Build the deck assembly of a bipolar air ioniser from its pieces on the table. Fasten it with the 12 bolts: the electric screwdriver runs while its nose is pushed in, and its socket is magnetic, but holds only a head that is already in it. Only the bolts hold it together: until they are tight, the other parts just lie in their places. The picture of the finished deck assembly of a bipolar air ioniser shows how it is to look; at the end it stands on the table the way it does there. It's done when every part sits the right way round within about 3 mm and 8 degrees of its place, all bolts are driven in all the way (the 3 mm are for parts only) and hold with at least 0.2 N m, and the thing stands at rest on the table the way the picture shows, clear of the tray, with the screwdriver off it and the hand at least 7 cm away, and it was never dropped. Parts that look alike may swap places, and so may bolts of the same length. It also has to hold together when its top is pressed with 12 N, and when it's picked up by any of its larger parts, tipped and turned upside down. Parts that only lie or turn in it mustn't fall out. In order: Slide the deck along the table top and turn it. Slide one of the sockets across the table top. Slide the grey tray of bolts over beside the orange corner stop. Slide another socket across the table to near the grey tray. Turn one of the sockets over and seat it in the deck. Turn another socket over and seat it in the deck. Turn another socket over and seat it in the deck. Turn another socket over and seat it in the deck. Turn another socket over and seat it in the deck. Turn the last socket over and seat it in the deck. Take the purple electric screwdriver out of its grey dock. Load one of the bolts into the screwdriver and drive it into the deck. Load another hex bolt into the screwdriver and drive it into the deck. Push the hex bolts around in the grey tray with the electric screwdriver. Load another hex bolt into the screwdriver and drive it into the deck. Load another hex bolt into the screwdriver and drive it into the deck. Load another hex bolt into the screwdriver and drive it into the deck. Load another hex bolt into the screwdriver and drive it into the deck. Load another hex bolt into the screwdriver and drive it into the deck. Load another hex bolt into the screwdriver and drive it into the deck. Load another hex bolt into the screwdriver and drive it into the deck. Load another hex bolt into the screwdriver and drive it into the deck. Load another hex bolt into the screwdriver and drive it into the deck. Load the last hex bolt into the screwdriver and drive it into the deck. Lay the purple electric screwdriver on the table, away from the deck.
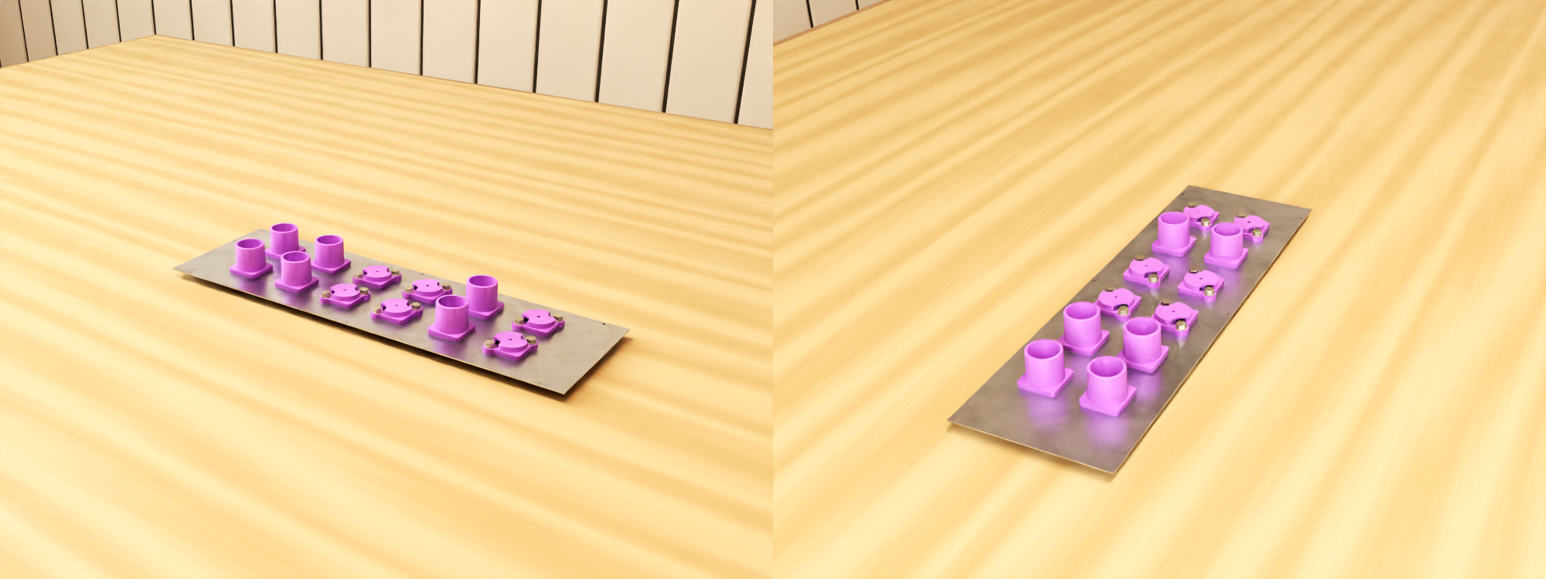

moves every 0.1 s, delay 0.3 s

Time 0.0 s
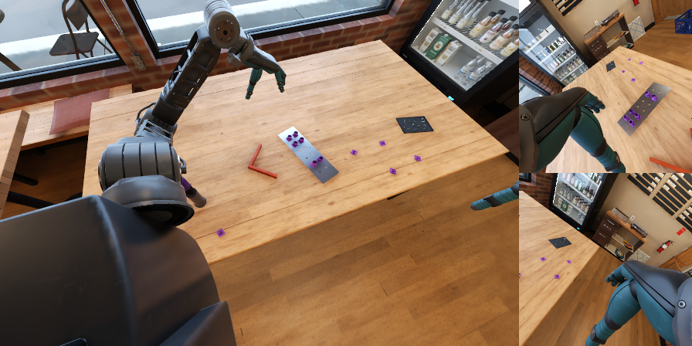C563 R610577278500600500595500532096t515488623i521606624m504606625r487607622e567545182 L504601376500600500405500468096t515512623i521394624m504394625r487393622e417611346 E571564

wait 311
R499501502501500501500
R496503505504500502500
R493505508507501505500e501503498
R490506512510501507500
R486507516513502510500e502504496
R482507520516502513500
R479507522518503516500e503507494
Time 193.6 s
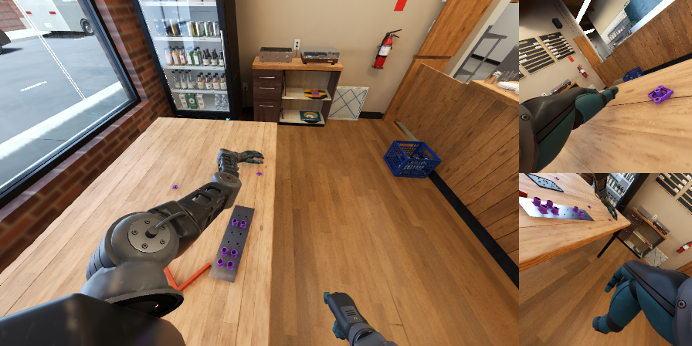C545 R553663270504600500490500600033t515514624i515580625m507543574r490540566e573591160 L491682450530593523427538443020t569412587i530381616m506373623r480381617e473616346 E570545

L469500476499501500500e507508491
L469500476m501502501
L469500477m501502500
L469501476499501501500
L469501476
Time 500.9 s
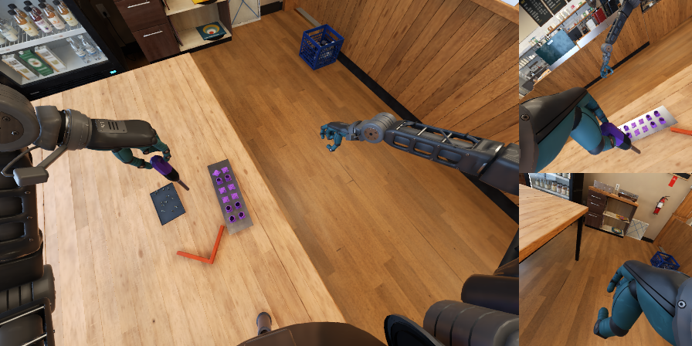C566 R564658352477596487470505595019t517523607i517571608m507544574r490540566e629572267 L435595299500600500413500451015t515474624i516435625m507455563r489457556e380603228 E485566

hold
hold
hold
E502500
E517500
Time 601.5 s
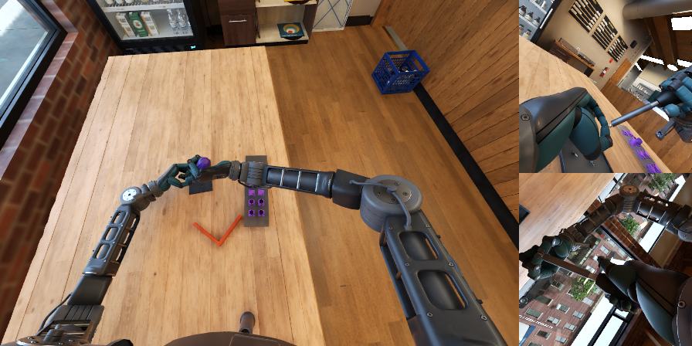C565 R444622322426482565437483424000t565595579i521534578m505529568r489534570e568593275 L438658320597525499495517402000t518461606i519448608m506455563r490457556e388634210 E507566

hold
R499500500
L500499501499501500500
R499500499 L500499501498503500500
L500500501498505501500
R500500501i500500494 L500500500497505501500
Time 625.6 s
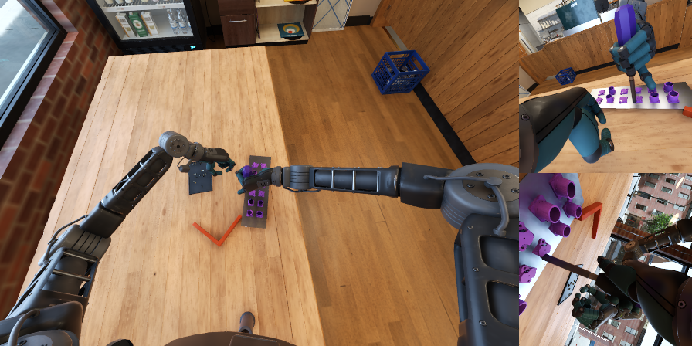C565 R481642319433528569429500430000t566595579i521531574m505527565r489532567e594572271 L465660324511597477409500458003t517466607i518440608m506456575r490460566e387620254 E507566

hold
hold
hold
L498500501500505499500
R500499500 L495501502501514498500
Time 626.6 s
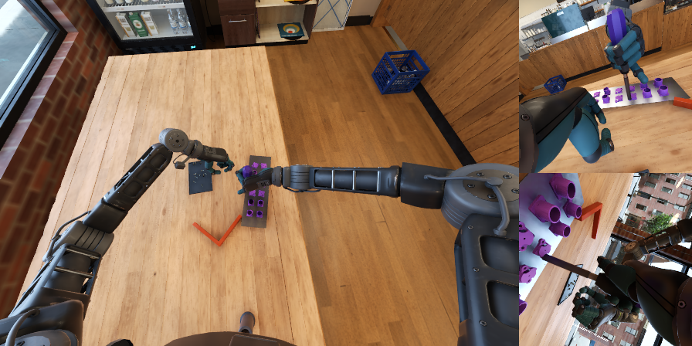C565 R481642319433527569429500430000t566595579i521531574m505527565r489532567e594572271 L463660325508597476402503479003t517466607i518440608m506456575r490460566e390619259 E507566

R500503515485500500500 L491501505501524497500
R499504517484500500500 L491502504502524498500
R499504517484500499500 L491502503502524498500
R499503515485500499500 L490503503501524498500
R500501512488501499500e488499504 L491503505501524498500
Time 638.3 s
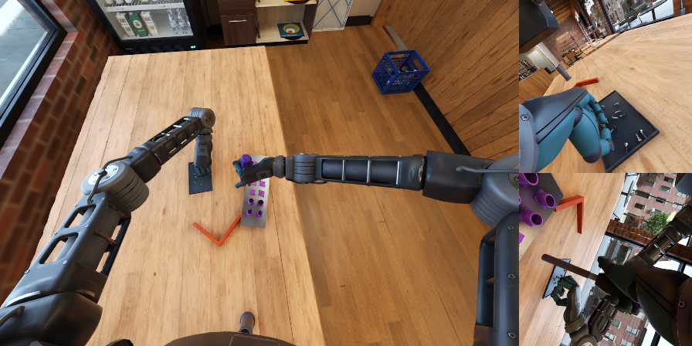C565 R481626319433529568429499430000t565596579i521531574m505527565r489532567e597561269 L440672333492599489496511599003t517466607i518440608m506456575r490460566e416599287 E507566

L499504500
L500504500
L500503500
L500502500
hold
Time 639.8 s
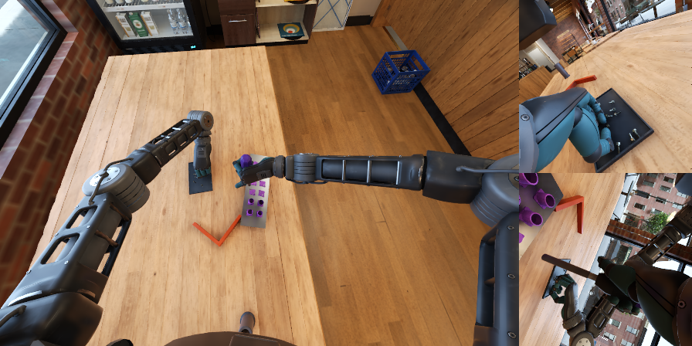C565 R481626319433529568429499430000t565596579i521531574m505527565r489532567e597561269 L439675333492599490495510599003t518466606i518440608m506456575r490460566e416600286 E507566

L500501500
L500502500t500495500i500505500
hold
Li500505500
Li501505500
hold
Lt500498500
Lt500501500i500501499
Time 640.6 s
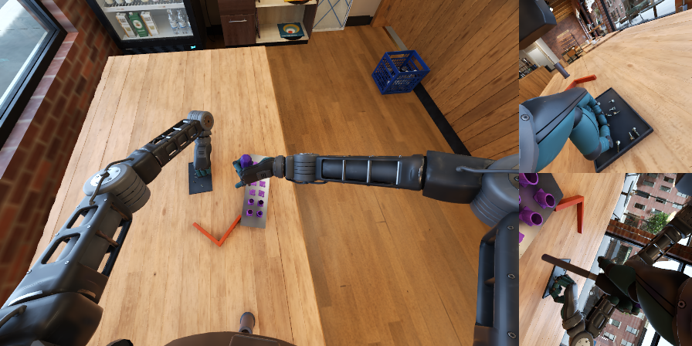C566 R481626319432529568429499429000t565596579i521531574m505527565r489532567e596561270 L438675333492599490494510599000t518461606i519445608m506456575r490460566e416600286 E507566

Lt500499499i500503498m500500499r500500499
Lt501497498i501505497m500500497r500500497
Lt501496498i501505497
Lt501495498i501505497m500500497r500500497
Lm500500497r500500497
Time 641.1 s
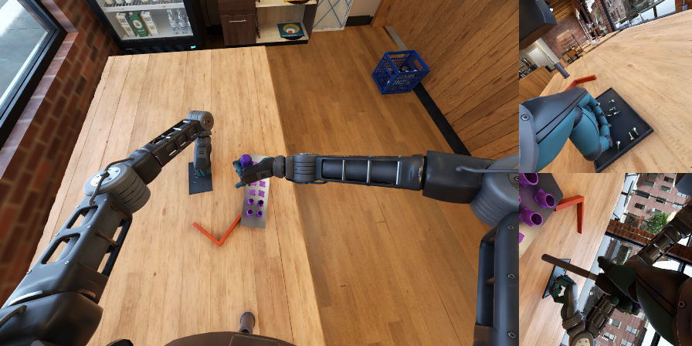C566 R481626319432529568429499429000t565596579i521531574m505527565r489532567e596561270 L438675332492599489494510599000t518461606i519448608m506456574r490460565e416600286 E507566

Lm500500497r500500497
Lm500500497r500500497
Lm500500497r500499497
Lm500500497r500499497
Lm500500497
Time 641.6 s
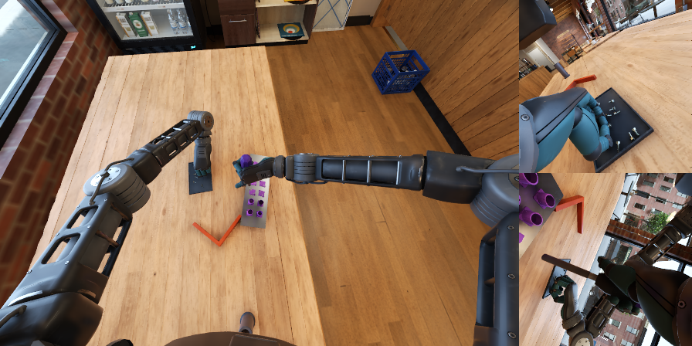C565 R481626319433529568429499430000t565596579i521531574m505527565r489532567e597561269 L439675333492599490495510599000t518461606i519448608m506456568r490460560e416600286 E507566

Lm500500497r500499498
Lm500499498
Lm500499498r500499499
Lr500499500
L499494500499498500500
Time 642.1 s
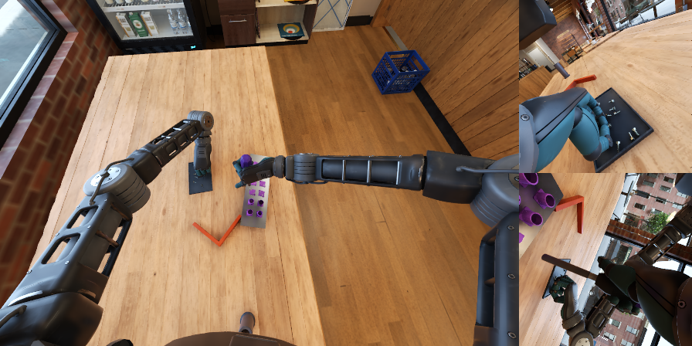C565 R481626319433529568429499430000t565596579i521531574m505527565r489532567e597561269 L439675333492599490495510599000t518461606i519448608m506455563r490458556e416600286 E507566

L499481500499495501500
L499477500498490503500e489489502
L500485499496483504500
L501493498495478505500
L502497497495476505500
L501497497495476505500
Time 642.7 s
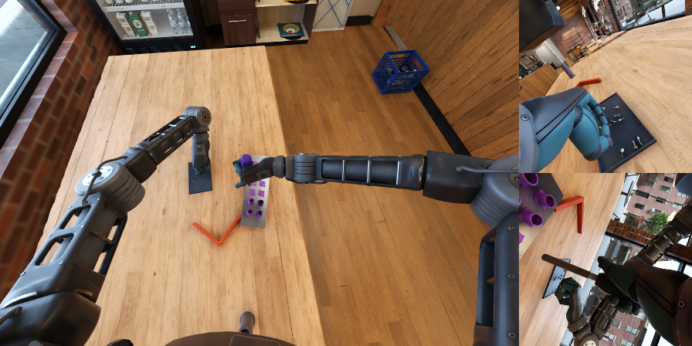C565 R481626319433529568429499430000t565596579i521531574m505527565r489532567e597561269 L439668333490598485479513597000t518461606i519448608m506455562r490457556e413597287 E507566

L499497498495476505500
L499497498495476506500e487500495
L499497498496476506500
L500496498496476505500
L499497498495476505500
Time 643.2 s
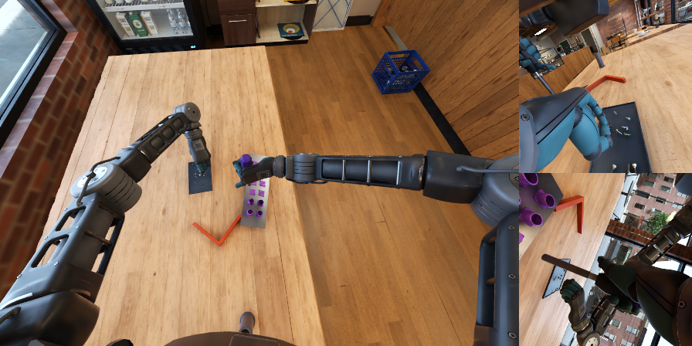C565 R481626319433529568429499430000t565596579i521531574m505527565r489532567e597561269 L439666331490596472441517579000t518461606i519448608m506455562r490457556e409599285 E507566

L499498498495476505500
L500497498496476505500
L499497497495476505500
L499497497495476505500
L499497497494476504500
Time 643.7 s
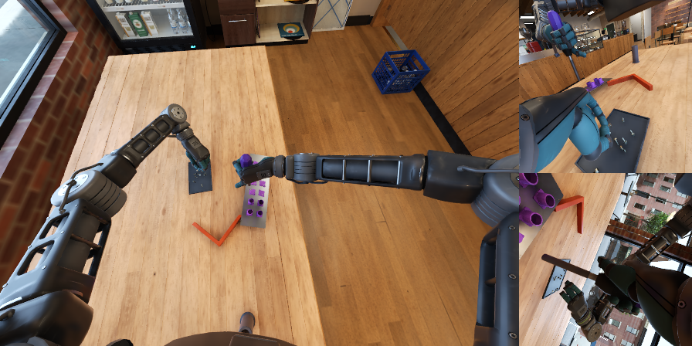C565 R481626319433529568429499430000t565596579i521531574m505527565r489532567e597561269 L439664329495592461411514544000t518461606i519448608m506455562r490457556e398600279 E507566

L499497497493476503500
L498498497492476502500
L498498497491477500500
L498498497489477498500
L498497497489478497500
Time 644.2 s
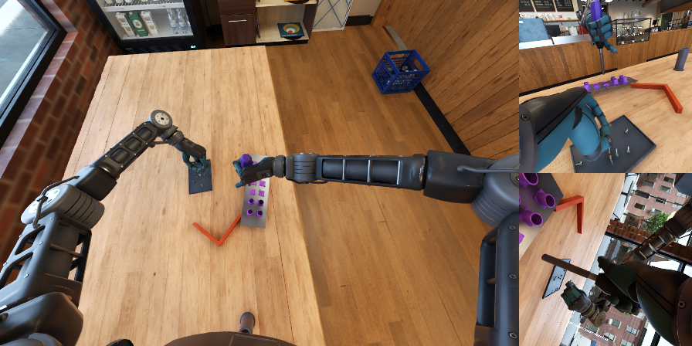C565 R481626319433529568429499430000t565596579i521531574m505527565r489532567e597561269 L439662327507587451400508499000t518461606i519448608m506455562r490457556e387601271 E507566

R494494501501500503500 L497498496488479496500
R484484501503499508500 L497499495487479494500
R474480502505498513500 L497499495487480492500e487500483
R466482503507498516500 L497499495487481491500
R459489502507498517500 L497499495486481490500
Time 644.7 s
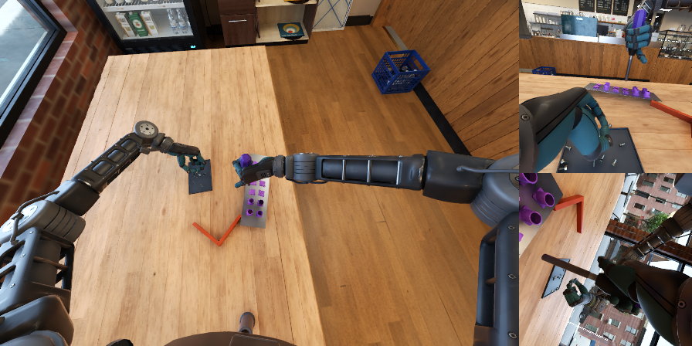C565 R479624320432526568429497430000t565596579i521531574m505527565r489532567e596563270 L439661325534574442410507457000t518461606i519448608m506455562r490457556e378603261 E507566

R455495500507498517500 L497500494486481490500
R454500500507498515500 L497500494486482490500
R457504503506498513500 L497499494487482490500e490508475
R465506504504499509500 L498499494487482490500e491511471
R475507503 L498500493487482491500e493511471
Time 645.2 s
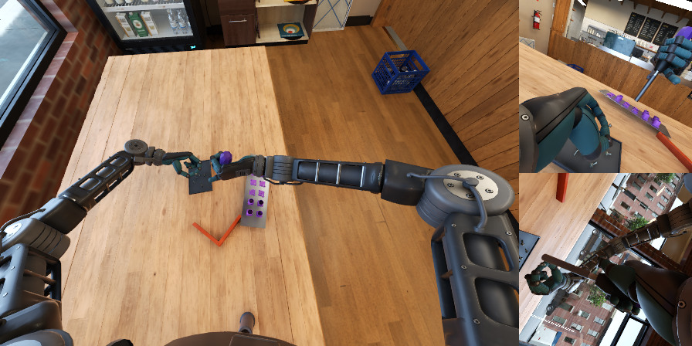C566 R458617320425496566435486425000t565596579i521531574m505527565r489532567e582583275 L438659322566550444433505426000t518461606i519448608m506455562r490457556e372604251 E507566

R486506502500500501500 L499500495490486493500t500495497
R495503501
R499501501
L500499501500500499500i501504498
hold
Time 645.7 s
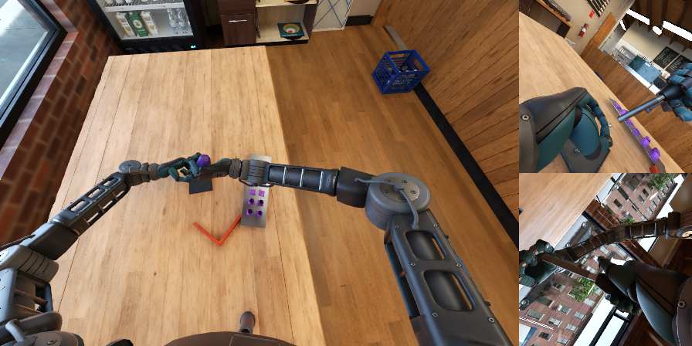C565 R444620322426483565438483424000t565596579i521531574m505527565r489532567e569591275 L438659319586527457457496410000t518461606i519449608m506455562r490457556e369608240 E507566

hold
Lt501495497i500505497
hold
hold
hold
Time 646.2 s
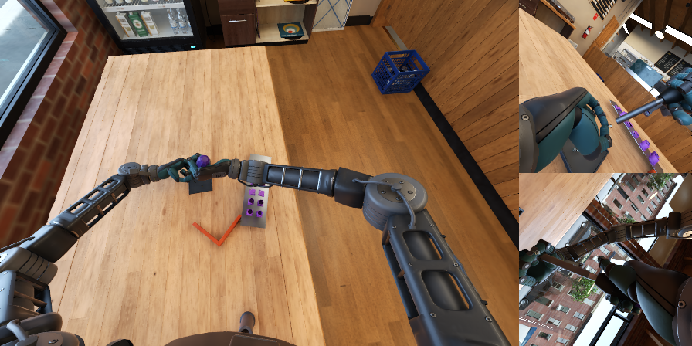C565 R444620322426483565437483424000t565596579i521531574m505527565r489532567e569591275 L438658319587527458457496410000t517460606i520448608m506455562r490457556e369608240 E507566

hold
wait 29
R499502500 L500501500498498498500e502507494
R498505500 L500501499497495496500e503511489
R498505499 L501501498496494495500
R499503500 L500500499496494495500e502508490
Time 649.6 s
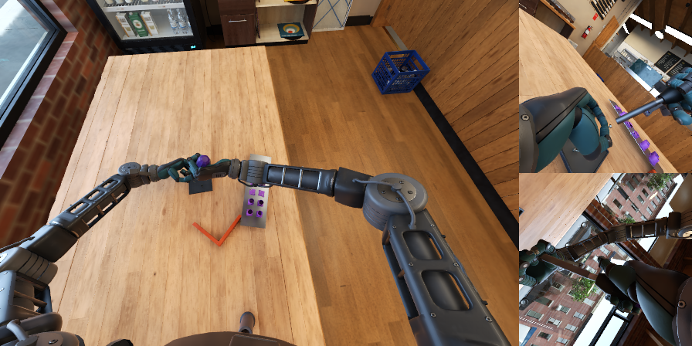C565 R444620322426483565437483424000t565596579i521531574m505527565r489532567e569591275 L438658320587525458458496409000t517460606i519448608m506455562r490457556e369609239 E507566

L499500501
R500500501
hold
hold
L500500500
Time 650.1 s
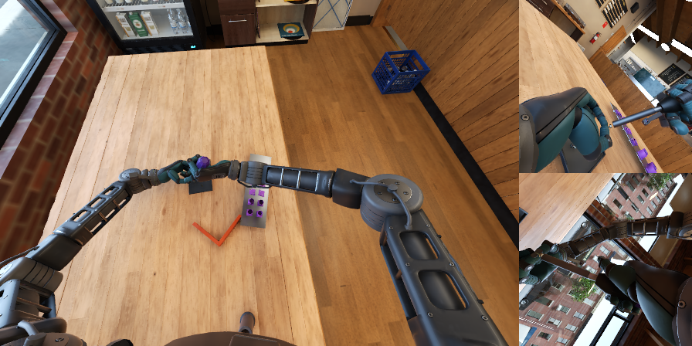C565 R444622322426483565437483424000t565596579i521531574m505527565r489532567e568592275 L439658319592518464465493407000t517460606i519448608m506455562r490457556e370612235 E507566

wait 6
R499500500 Li501505498
R499501500
R499501500
R499501500 Li501505497
Lt501496499i501506496
R500501500
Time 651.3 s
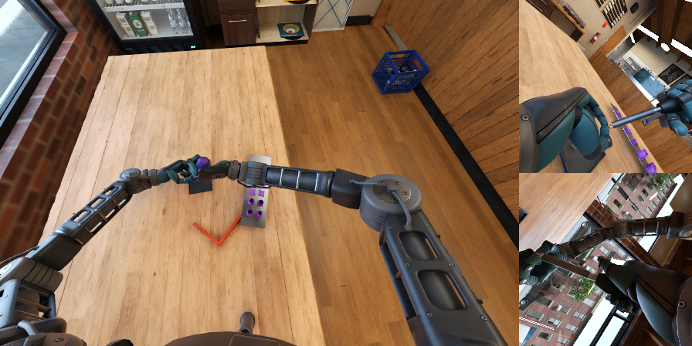C565 R443622322426483565437483424000t565596579i521531574m505527565r489532567e568593275 L438658319592518464465493407000t517460606i519449609m506455562r490457556e370612235 E507566

Lt501495498
R499500501
hold
R499499500
L500500500500498500500
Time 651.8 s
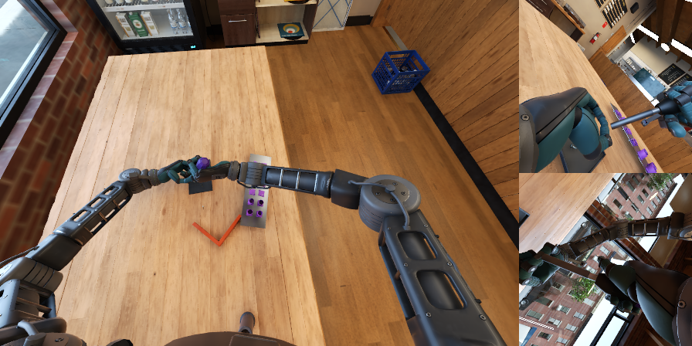C565 R443623322426483565437483424000t565596579i521531574m505527565r489532567e567593275 L439658319592518464465493407000t518459605i519450608m506455562r490457556e370612235 E507566

R501500500 L500500500501496499500e501504491
L500500499503495499500
L501501499503495499500e502507488
R500499501 L500500500501498500500
R499499502 L499500501499502500500e504504501
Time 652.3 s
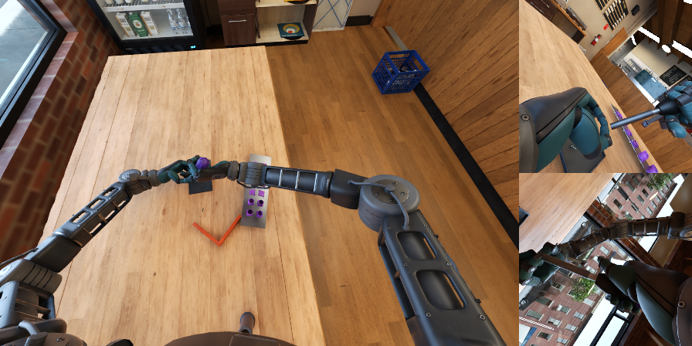C565 R443623322426483565437483424000t565596579i521531574m505527565r489532567e567593275 L438658319593518468468495405000t518459605i519450608m506455562r490457556e370613232 E507566

R499498502 L500499501498505501500
R499499500 L501499501497505501500e504504506
L500500501497505501500
R500500499 L500500500497505501500
R501500500 L500500501498505501500
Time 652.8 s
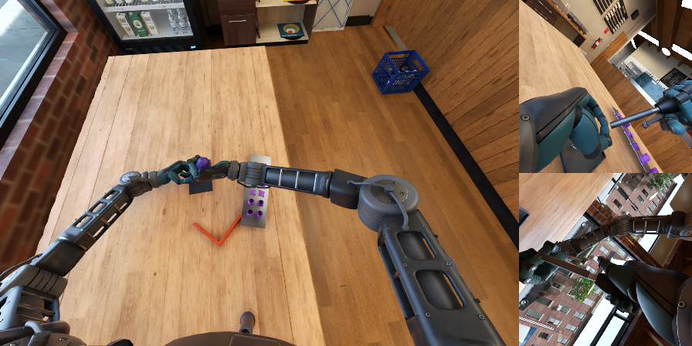C565 R443623322426483565437483424000t565596579i521531574m505527565r489532567e567593275 L439658319593518467467495406000t518459605i519450608m506455562r490457556e372616232 E507566

R501500501 L500500501498505501500
L500500500498504501500
R499499501
hold
hold
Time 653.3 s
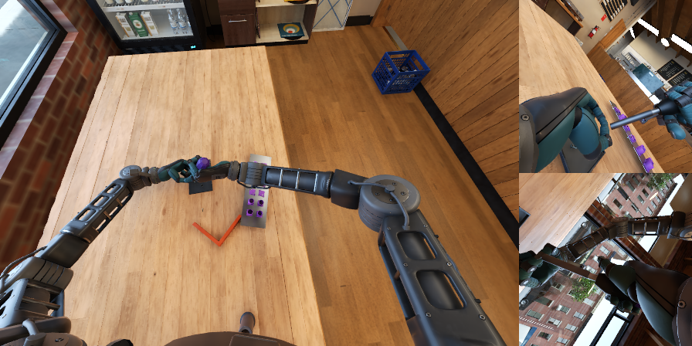C565 R443623322426483565437483424000t565596579i521531574m505527565r489532567e567593275 L439658319589518458459490409000t518459605i519450608m506455562r490457556e373615236 E507566

R501498500
R501497500
R502496500
R502495499
R502494499
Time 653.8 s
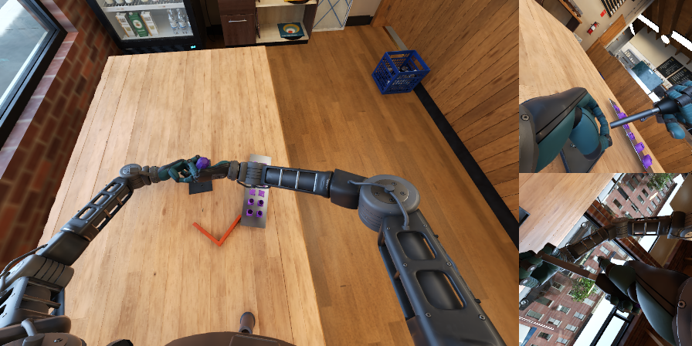C565 R443622322426483565437483424000t565596579i521531574m505527565r489532567e567593275 L438658319588518457458489410000t518459605i519450608m506455562r490457556e373615236 E507566

R502494499
R502496500
hold
hold
hold
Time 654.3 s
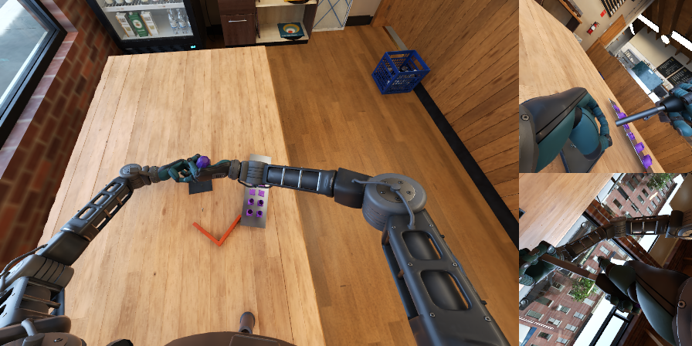C565 R444620322426483565437483424000t565596579i521531574m505527565r489532567e569591275 L438658319588518457458489410000t518459605i519450608m506455562r490457556e373615236 E507566

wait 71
R500498500 L497499500i501504497
R500495500 L489497499502500503500t500499499i500500498m500501503r500501503
R500489501499500497500 L484495496505499508500t500504500i499494499m500501507r500503506
R502479500497501492500 L490495490507498515500t500507501i499491500m500502508r500501507
R509476499495501488500 L500496486510498519500m500500508r500501506
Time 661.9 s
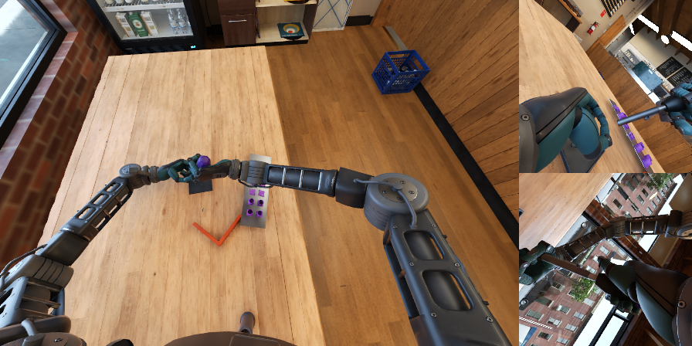C565 R445619322426484565437483424000t565596579i521531574m505527565r489532567e570591275 L436657319588522457459490410000t518459605i519449607m507456564r490458558e372614236 E507566

R527489498494502488500e531472498 L506496484511498521500r500500504
R542504498495502489500 L507497484511498521500m500500502
R548511497495501490500 L507497484510497521500m500500501
R545511497496500491500 L507497486509497520500
R535509497497500492500 L505497490507497516500
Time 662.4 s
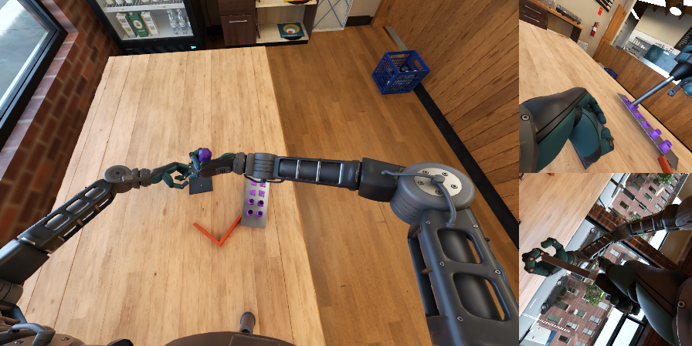C566 R454614321426502567433489427000t565596579i521531574m505527565r489532567e583578275 L435657312577555468466493406002t518466606i518440608m507457573r490459565e360596227 E507566

R527507498497501494500 L504499493505496512500
R524507498497501495500 L504500494505496511500
R523507498498500495500 L504500494504496510500
R521506498498500496500e512492493 L505499496502495508500
R519505499498500496500 L505500498501495507500
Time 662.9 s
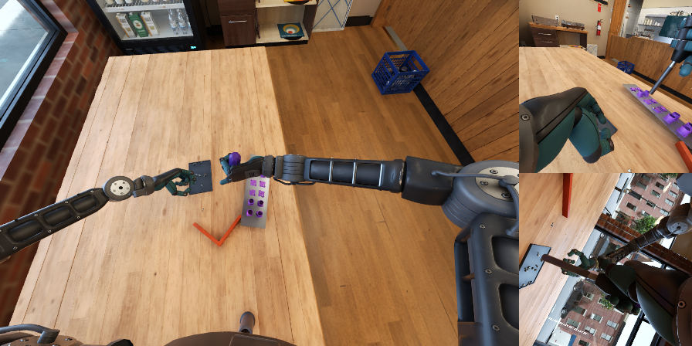C566 R473620319428515568431493428000t565596579i521531574m505527565r489532567e595568271 L437657307559579481474496404003t518466606i518440608m507457574r490459566e355576229 E507566

R518505499498500496500 L505501498501495507500
R518503499499501496500 L504499499502494507500
R521506499498501496500 L505501500501492506500
R529508498497501494500 L507503502499486507500
R532509498497500493500 L508505504498480508500
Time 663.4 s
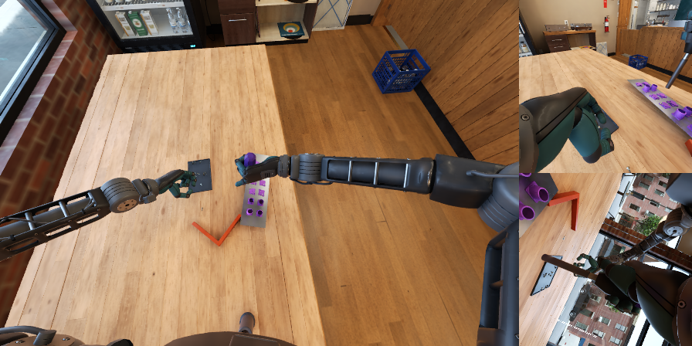C566 R482622316430522568429496429000t565596579i521531574m505527565r489532567e599562264 L437656304548587488483496402003t518466606i518440608m507457574r490459566e352572229 E507566

R522506499 L508506505498477507500
R507501499499500498500r500502495 L506506503497477507500e512543498
R499500500 L503506499497477507500
L502507497497477507500
L501509494497477507500
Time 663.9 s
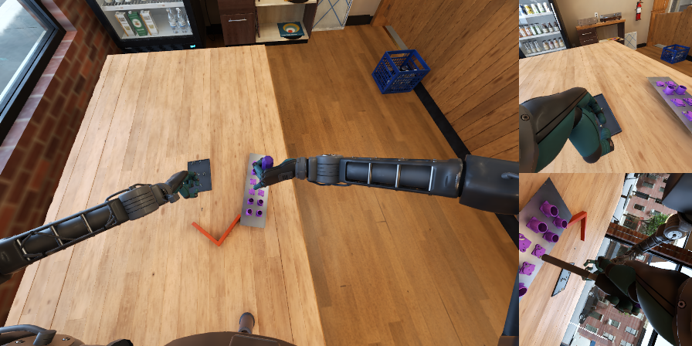C566 R494626315433529568429499430000t565596579i521531574m505527565r489532567e602555261 L440659305539592500518492402003t518466606i518440608m507457574r490459566e355590228 E507566

L501508492496478507500
L500509490496478507500
L500509487496477507500
L501509483496477507500
L501509480496478507500
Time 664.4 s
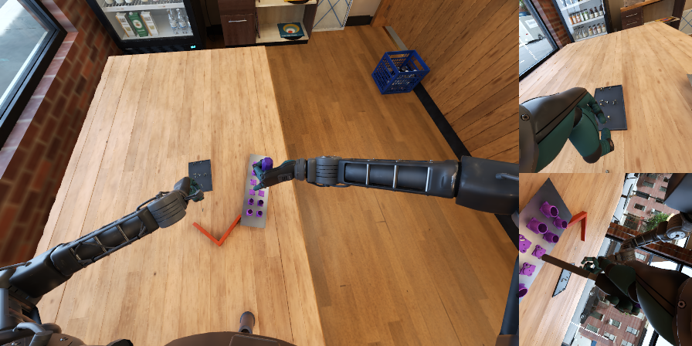C565 R496627317433529568429499430000t565596579i521531574m505527565r489532567e605556264 L442664305525596509559492419003t518466606i518440608m507457574r490459566e368612230 E507566

L501510477496478507500
L500510476496479507500e523522500
L500508483497486505500
L500504491498493503500e506505503
L508501497500497500500e515514492
